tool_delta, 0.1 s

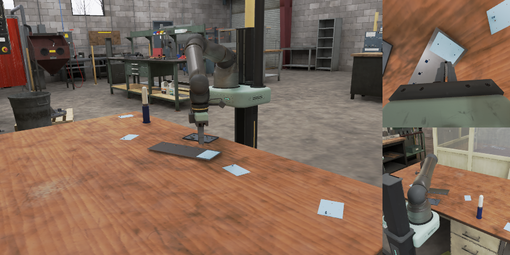R 26 381 1213, 1 100 1, 10 1 -99, 5. Base. Camera 1209, -1 26 97, 100 3 0

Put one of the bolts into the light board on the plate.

R501522515500511498499
